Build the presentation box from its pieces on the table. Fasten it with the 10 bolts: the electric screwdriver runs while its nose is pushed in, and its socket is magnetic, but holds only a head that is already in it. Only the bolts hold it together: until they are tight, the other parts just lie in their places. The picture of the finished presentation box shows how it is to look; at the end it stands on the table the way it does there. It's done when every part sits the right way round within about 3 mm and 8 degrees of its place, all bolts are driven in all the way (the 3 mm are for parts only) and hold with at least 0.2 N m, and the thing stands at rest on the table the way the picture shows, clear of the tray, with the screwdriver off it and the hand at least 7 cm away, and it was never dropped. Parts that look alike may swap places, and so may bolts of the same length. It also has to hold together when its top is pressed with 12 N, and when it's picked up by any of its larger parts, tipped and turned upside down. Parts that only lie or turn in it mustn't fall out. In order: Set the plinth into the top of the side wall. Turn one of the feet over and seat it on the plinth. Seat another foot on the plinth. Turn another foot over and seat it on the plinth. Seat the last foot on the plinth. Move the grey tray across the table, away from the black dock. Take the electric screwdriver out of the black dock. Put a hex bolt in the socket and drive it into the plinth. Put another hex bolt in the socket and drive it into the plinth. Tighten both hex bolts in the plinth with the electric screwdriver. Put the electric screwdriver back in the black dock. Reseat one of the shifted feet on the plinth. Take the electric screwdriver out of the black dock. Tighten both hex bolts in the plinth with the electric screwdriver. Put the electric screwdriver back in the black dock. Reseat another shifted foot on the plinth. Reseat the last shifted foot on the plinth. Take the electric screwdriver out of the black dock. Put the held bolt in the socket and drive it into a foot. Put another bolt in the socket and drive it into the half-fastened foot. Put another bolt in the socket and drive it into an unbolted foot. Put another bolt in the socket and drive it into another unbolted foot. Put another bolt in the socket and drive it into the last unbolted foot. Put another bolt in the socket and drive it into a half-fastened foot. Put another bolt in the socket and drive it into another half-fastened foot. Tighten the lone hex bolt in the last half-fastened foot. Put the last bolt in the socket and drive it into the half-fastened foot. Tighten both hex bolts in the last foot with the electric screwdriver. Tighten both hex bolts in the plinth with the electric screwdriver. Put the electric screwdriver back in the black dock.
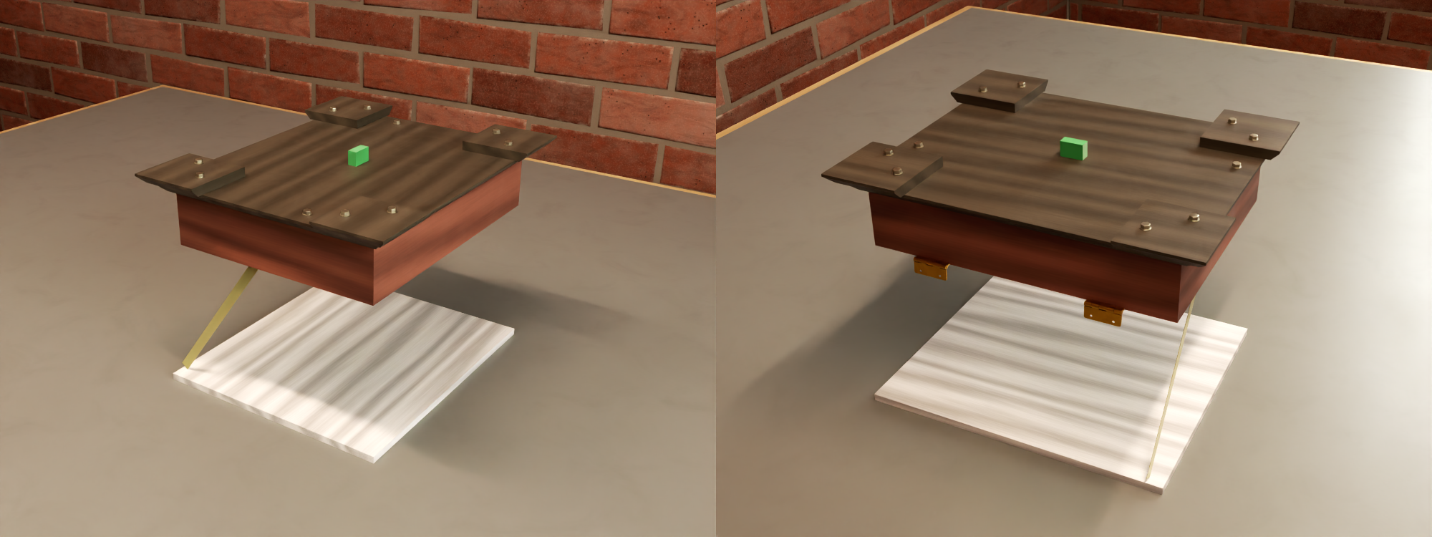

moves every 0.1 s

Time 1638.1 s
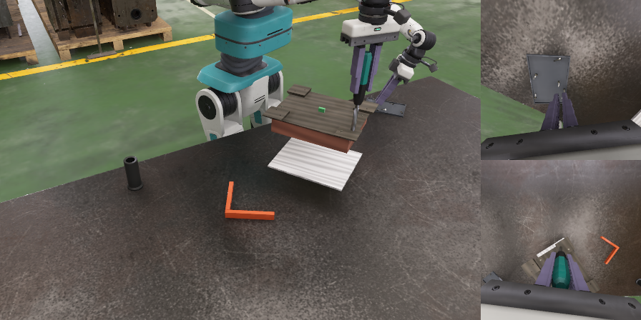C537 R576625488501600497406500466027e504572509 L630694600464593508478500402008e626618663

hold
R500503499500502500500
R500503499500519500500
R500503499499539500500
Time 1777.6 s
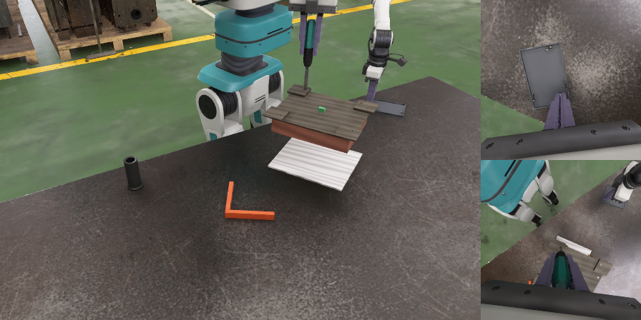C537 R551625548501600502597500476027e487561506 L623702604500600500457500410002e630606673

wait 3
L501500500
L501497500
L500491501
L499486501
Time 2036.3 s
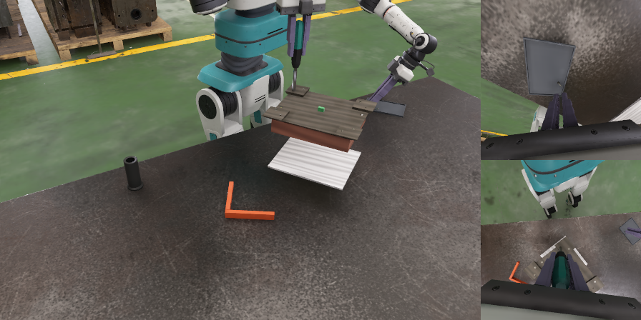C537 R542625546499600502596500527027e481570503 L624694601450586505489499401008e625618663

hold
R500499500500502499500
R500499500500513499500
R501499499500526500500
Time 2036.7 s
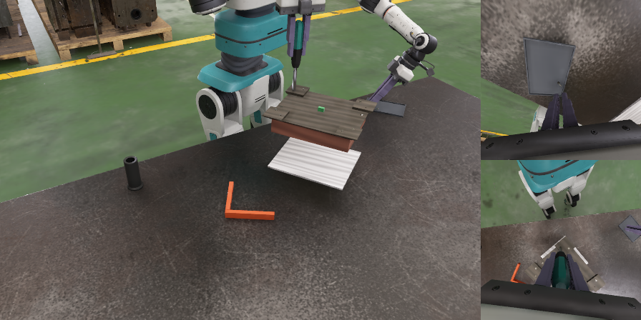C537 R542625546500600502598500519027e480569503 L624694601450586505489499401008e625618663

R501499499500533500500
R501499499500533500500
R500499500500521499500
R500499500
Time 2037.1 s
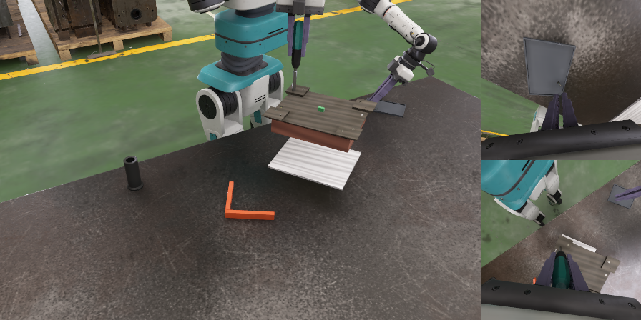C537 R542625546501600503597500476027e479568503 L624694601450586505489499401008e625618663

R500499500499501500500
hold
hold
hold
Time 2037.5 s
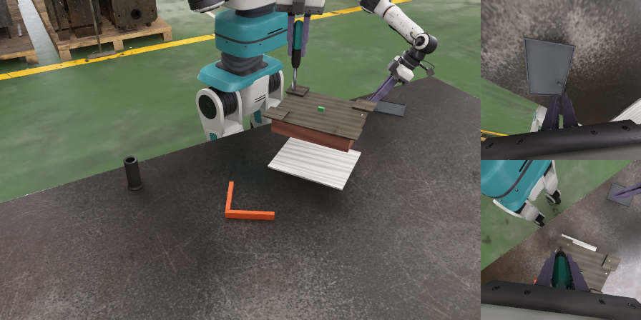C537 R542625546501600503597500475027e479568503 L624694601450586505489499401008e625618663

hold
hold
hold
hold
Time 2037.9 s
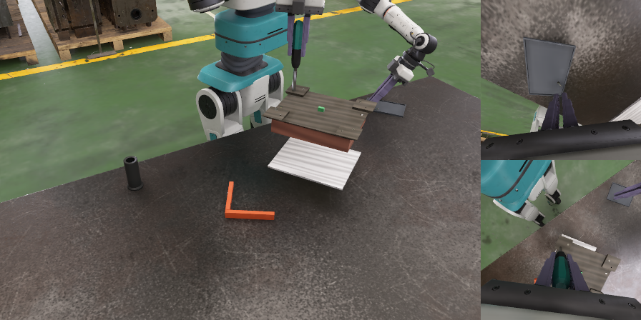C537 R542625546501600503597500475027e479568503 L624694601450586505489499401008e625618663

hold
hold
hold
R500499499500509500500e499495501
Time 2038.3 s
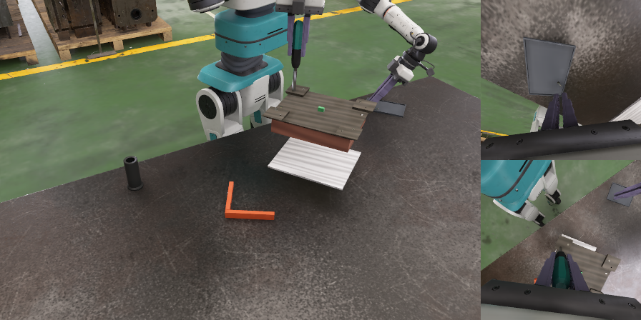C537 R542625546501600503597500475027e479568503 L624694601450586505489499401008e625618663

R501499500500528500500
R501499500499543500500
R501499499499547500500
R501499499500547500500e497491502
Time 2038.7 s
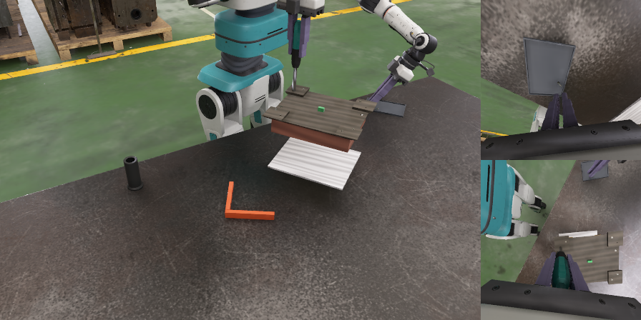C537 R542625546502600502569500428027e478566504 L624694601450586505489499401008e625618663

R501499498500548500500
R501499499499548500500
R500499499499547500500e499489503
R500499499499538500500
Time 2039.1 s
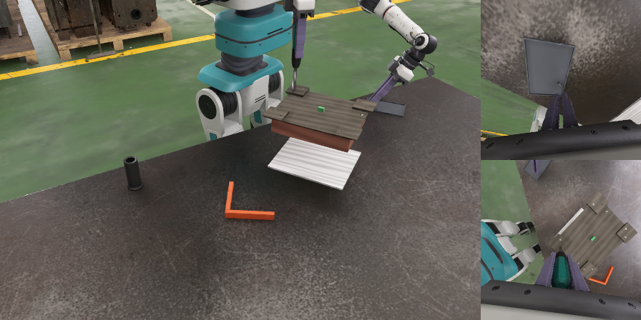C537 R542625545503600500503500400027e478562505 L624694601450586505489499401008e625618663

R500499499499519500500
R500499500499505500500
hold
hold
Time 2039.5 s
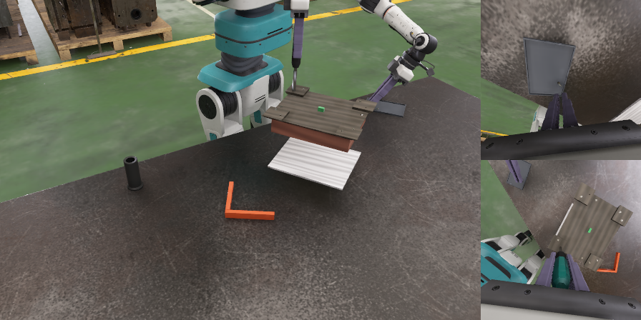C537 R542625545503600499486500401027e478560505 L624694601450586505489499401008e625618663

hold
hold
R499500499
R499501499
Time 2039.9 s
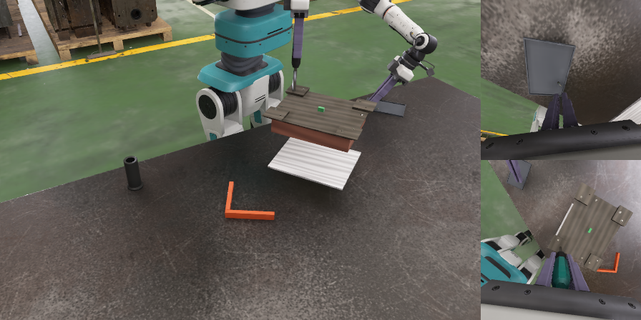C537 R542625545503600499486500401027e478561505 L624694601450586505489499401008e625618663

hold
hold
hold
hold
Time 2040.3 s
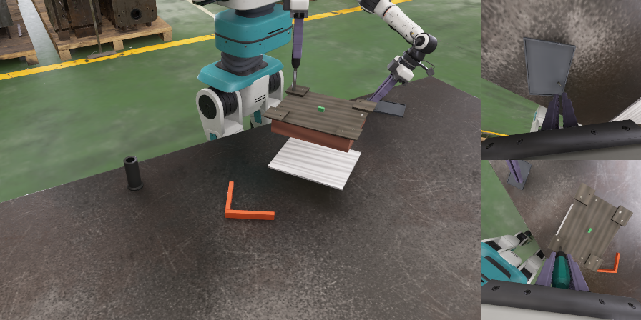C537 R542625545503600499486500401027e477561505 L624694601450586505489499401008e625618663

hold
hold
hold
hold
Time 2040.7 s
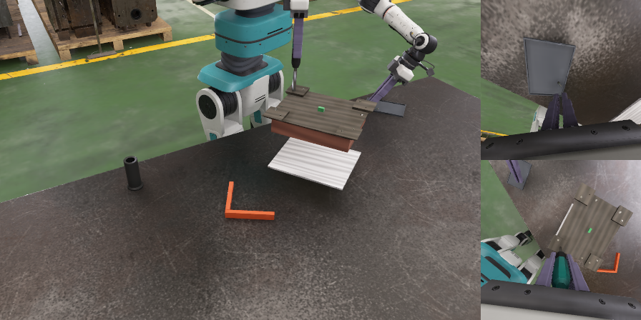C537 R542625545503600499486500401027e477561505 L624694601450586505489499401008e625618663

hold
R499502500
hold
hold
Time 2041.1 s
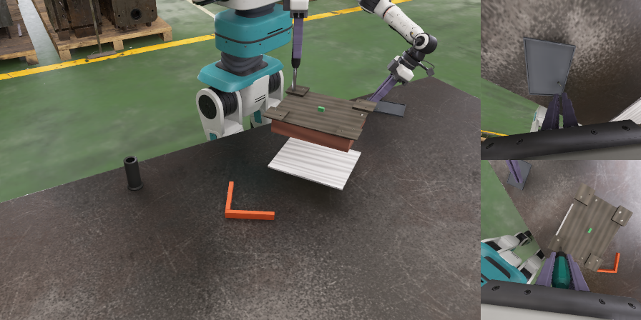C537 R542625546503600499486500401027e477561505 L624694601450586505489499401008e625618663

hold
hold
hold
hold
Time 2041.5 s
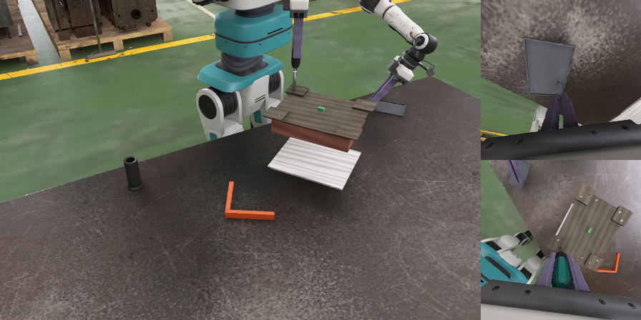C537 R542625546503600499486499401027e477561505 L624694601450586505489499401008e625618663

hold
hold
R500501499500514500500
R500502499500535500500
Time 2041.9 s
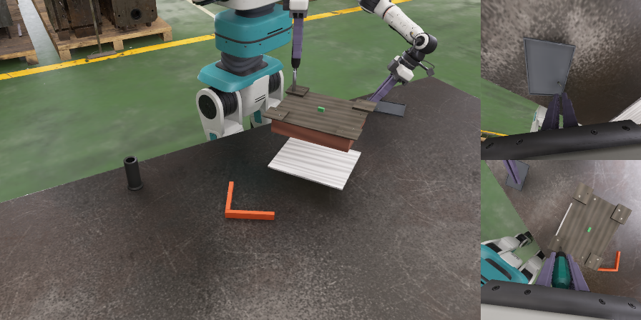C537 R542625545503600499478500403027e477560505 L624694601450586505489499401008e625618663

R499502499500547500500
R499501499500550500500e501489504
R499501499500547500500
R499501500500544501500
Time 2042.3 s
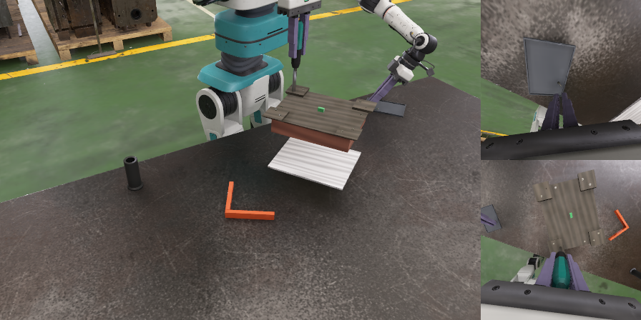C537 R541625545502600498419500441027e477557507 L624694601450586505489499401008e625618663

R499501500500540501500
R499501500500535500500e501492504
R499501500500530500500
R500501500500525500500
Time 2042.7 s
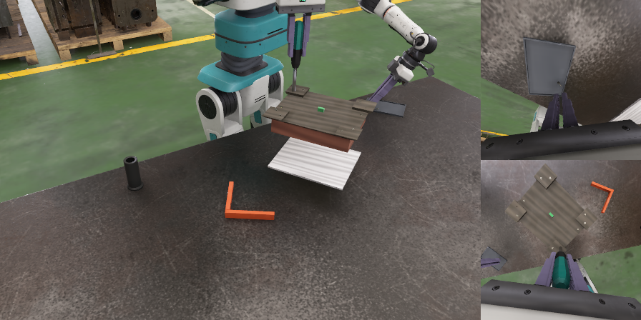C537 R541625545501600497400500491027e477554508 L624694601450586505489499401008e625618663

R500501500500518500500
R500501500500511500500
R500501500500506500500
hold
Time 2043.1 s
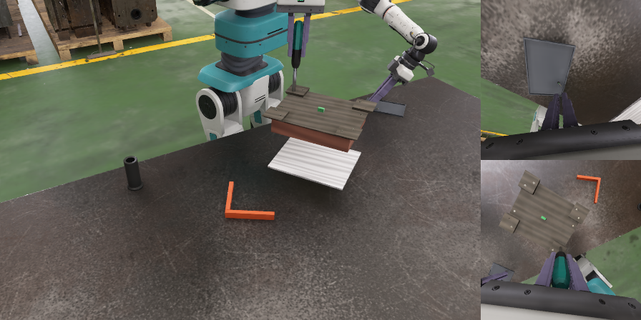C537 R541625545500600497401500511027e477553508 L624694601450586505489499401008e626618663

hold
hold
hold
hold
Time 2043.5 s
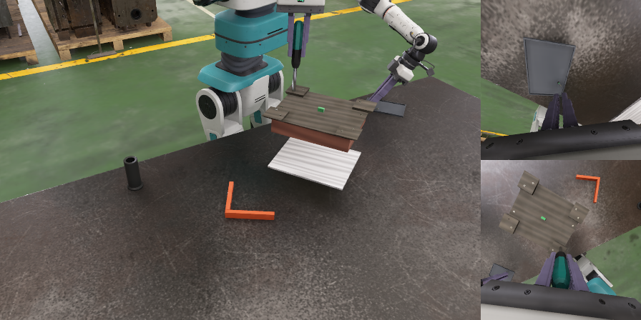C537 R541625545500600497401500511027e477553508 L624694601450586505489499401008e626618663

R500499500
R500498500
hold
hold
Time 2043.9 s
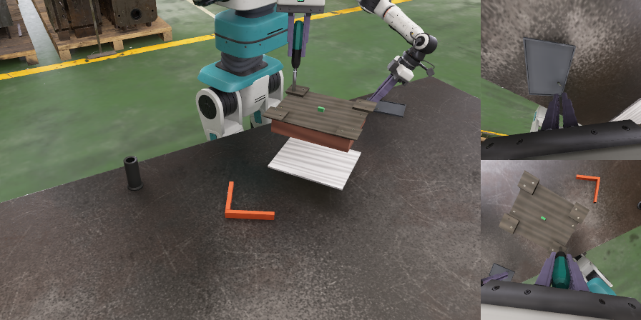C537 R541625545500600497401500511027e477553508 L624694601450586505489499401008e626618663

hold
hold
hold
hold
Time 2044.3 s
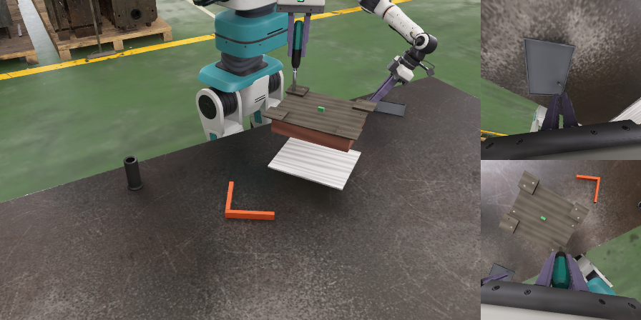C537 R541625545500600497401500511027e477553508 L624694601450586505489499401008e626618663

R500499500
R500500500
R500501500
hold
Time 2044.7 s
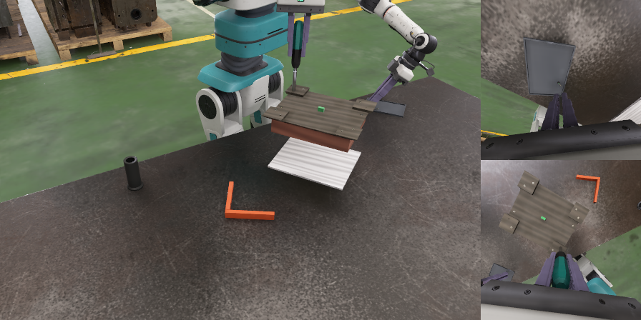C537 R541625545500600497401500511027e477553508 L624694601450586505489499401008e626618663

hold
hold
hold
hold
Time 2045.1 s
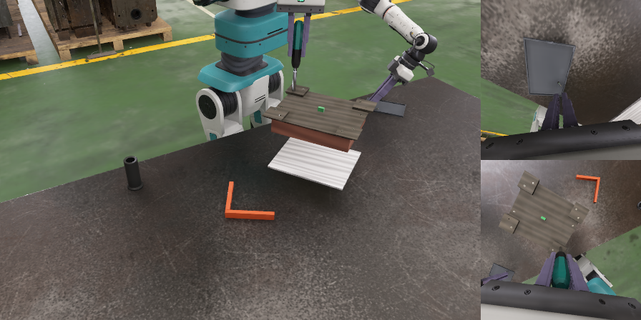C537 R541625545500600497401500511027e477553508 L624694601450586505489499401008e625618663

hold
hold
R500502500
hold
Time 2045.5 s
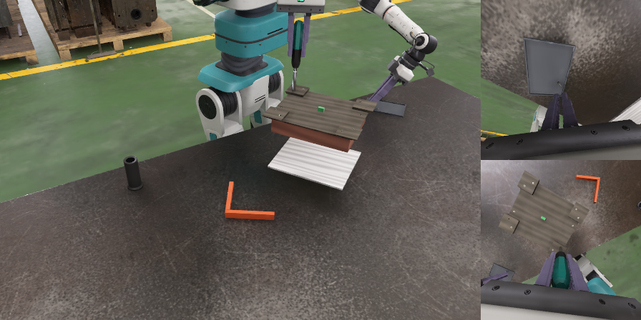C537 R541625545500600497401500511027e477553508 L624694601450586505489499401008e625618663

hold
hold
hold
hold
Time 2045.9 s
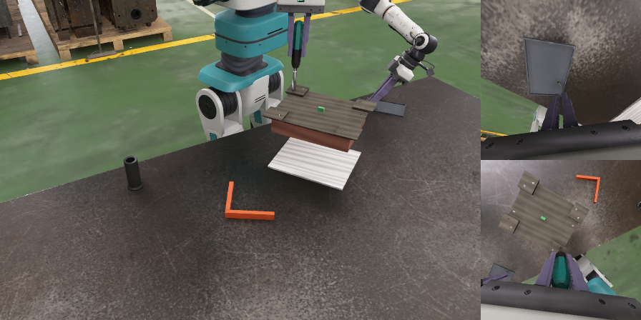C537 R541625545500600497401500511027e477553508 L624694601450586505489499401008e625618663

hold
hold
hold
hold
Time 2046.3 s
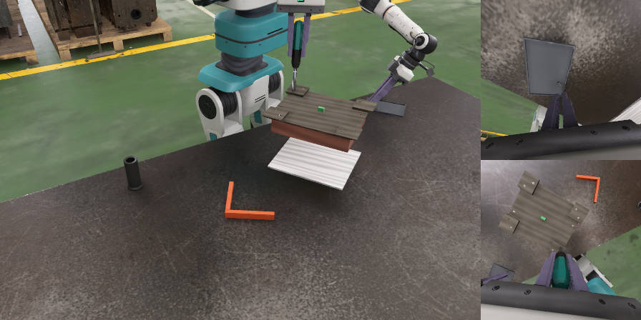C537 R541625545500600497401500511027e477553508 L624694601450586505489499401008e625618663

R500502500500507500500
R500502500500523500500
R500502500500530500500e501492503
R500502500500525500500
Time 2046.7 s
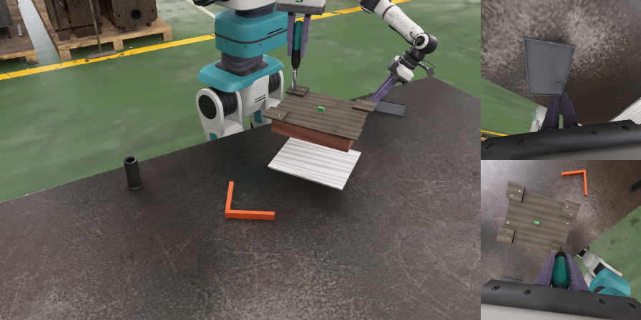C537 R541625545499600497407500537027e478551509 L624694601450586505489499401008e625618663

R500501500500516500500
R500502500500507500500
R500502500
hold
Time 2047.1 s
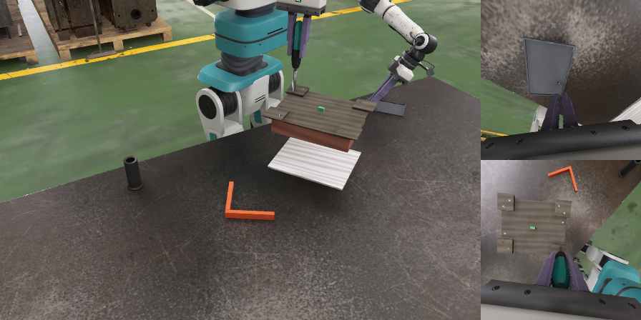C537 R541625545498600497413500550027e478550510 L624694601450586505489499401008e625618663

hold
hold
R500501500
R500500500
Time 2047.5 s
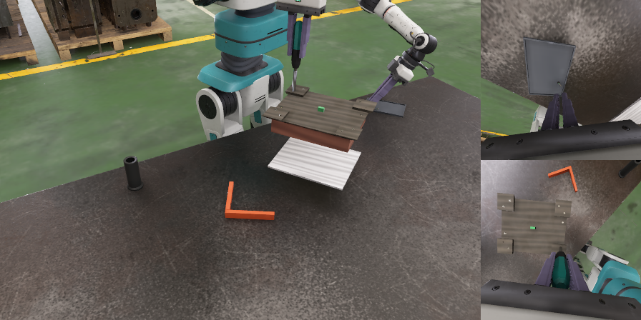C537 R541625545498600497413500550027e478550510 L624694601450586505489499401008e625618663

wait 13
R500502500
hold
hold
hold
hold
hold
hold
hold
hold
hold
R500502500500499500500
R500502500500483500500
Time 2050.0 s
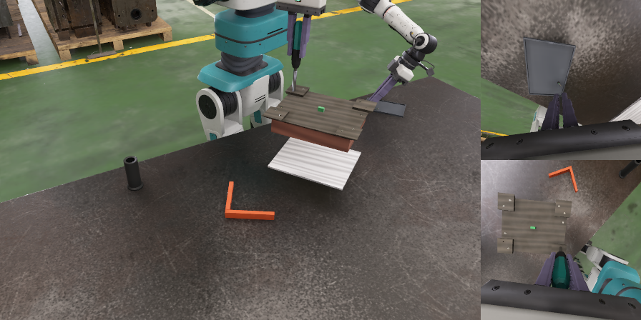C537 R541625545499600497411500546027e478550510 L624694601450586505489499401008e625618663

R500502500500463500500
R501502500500453500500
R501501500500450500500e499509496
R501501500500450500500
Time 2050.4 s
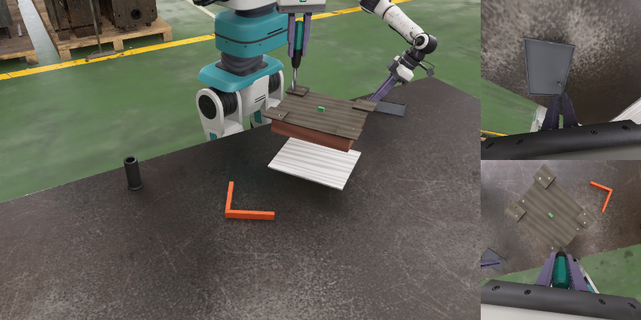C537 R541625545501600497402500478027e478554508 L624694601450586505489499401008e625618663

R501502500500450500500
R501502500500450500500
R500502500500450500500e498509496
R500502500500450500500
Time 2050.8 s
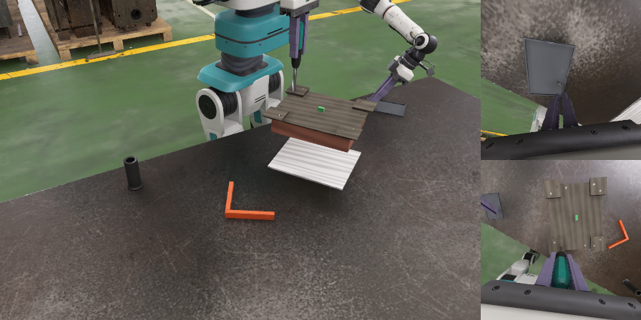C537 R542625545503600498444500417027e477558506 L624694601450586505489499401008e626618663

R500502501500449500500
R500502501500449501500e500509497
R499502500500450501500
R499502500500450500500
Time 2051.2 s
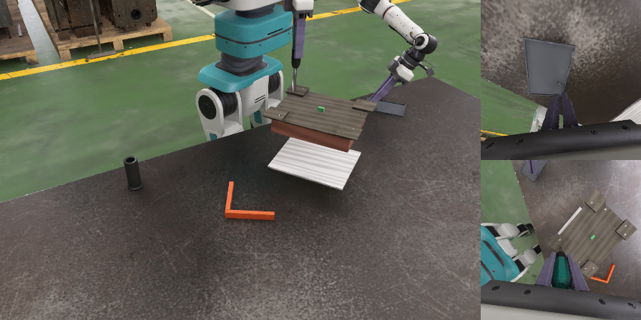C537 R542625546503600500517500401027e477562505 L624694601450586505489499401008e626618663

R499502500500450500500e501508497
R499501500499450500500
R499501500499450500500
R498502500499450500500
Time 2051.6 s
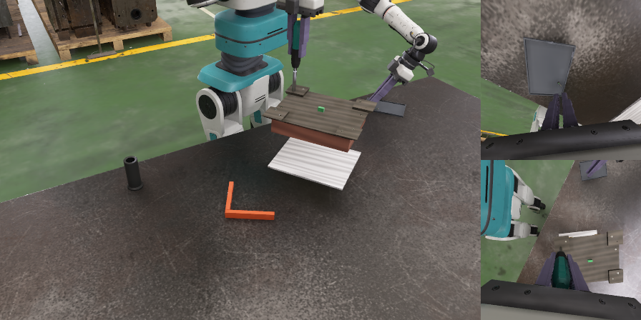C537 R542625546502600502580499440027e478566504 L624694601450586505489499401008e625618663

R498502500499451501500e502507499
R499502499500466501500 Le501498500
R499502499
hold
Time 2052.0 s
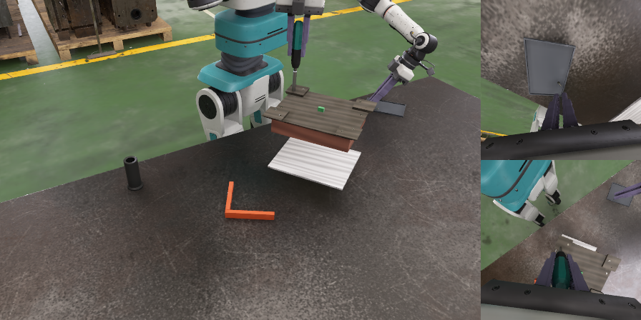C537 R542625546501600503597500475027e478567503 L624694601450586505489499401008e626617663

R499502499499499500500
hold
hold
hold
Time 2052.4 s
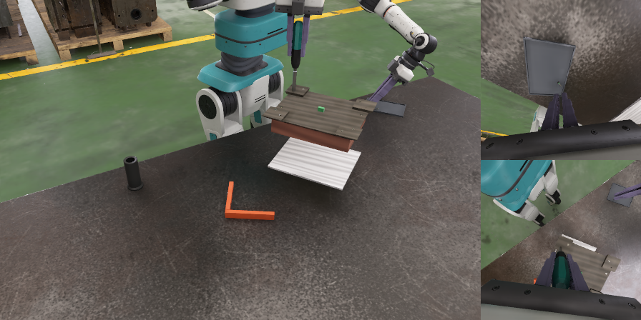C537 R542625546501600503597499476027e478567503 L624694601450586505489499401008e626617663

R499501499
R499500499
hold
hold
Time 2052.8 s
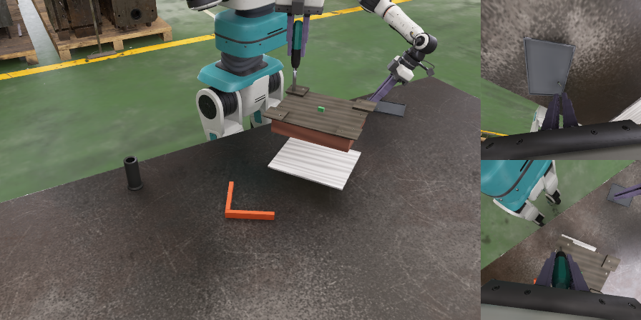C537 R542625546502600503597499476027e478567503 L624694601450586505489499401008e626617663

hold
hold
hold
hold
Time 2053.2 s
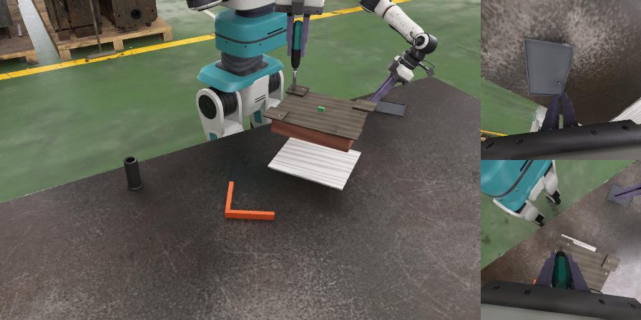C537 R542625546502600503597499476027e478567503 L624694601450586505489499401008e626617663

hold
hold
hold
hold
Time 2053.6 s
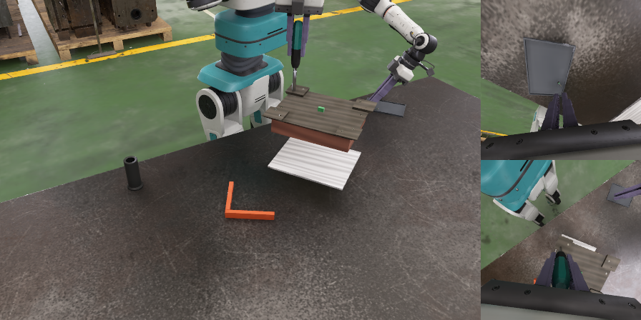C537 R542625546502600503597499476027e478567503 L624694601450586505489499401008e626617663

hold
hold
hold
hold
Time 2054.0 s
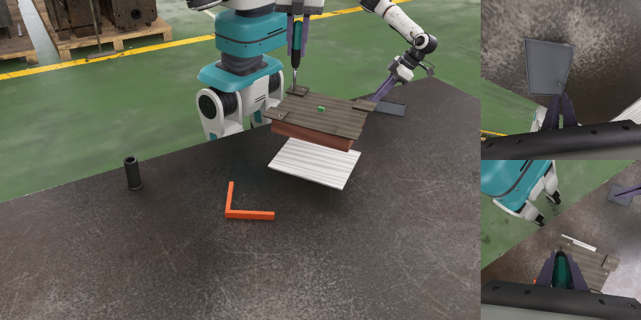C537 R542625546502600503597499476027e478567503 L624694601450586505489499401008e626617663

hold
hold
hold
hold
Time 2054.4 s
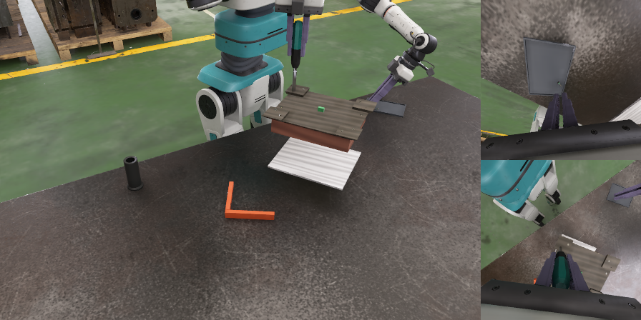C537 R542625546502600503597499476027e478567503 L624694601450586505489499401008e626617663

hold
hold
hold
hold
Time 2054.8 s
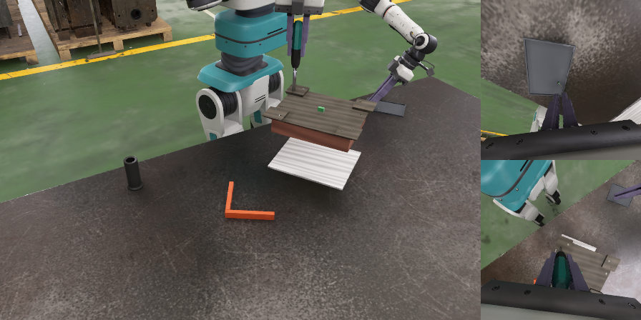C537 R542625546502600503597499476027e478567503 L624694601450586505489499401008e626617663

hold
hold
hold
hold
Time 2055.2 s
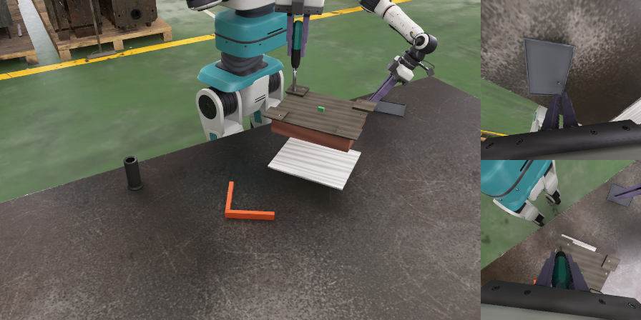C537 R542625546502600503597499476027e478567503 L624694601450586505489499401008e626617663

hold
hold
hold
hold
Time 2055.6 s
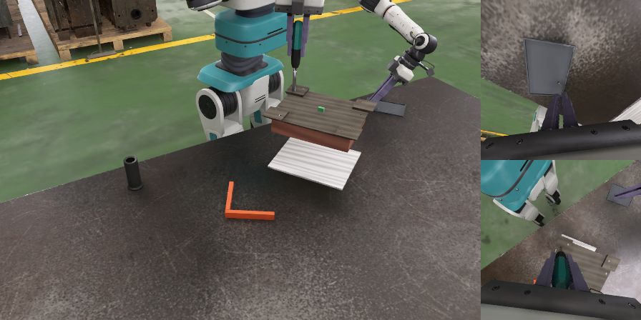C537 R542625546502600503597499476027e478567503 L624694601450586505489499401008e626617663

hold
hold
hold
hold
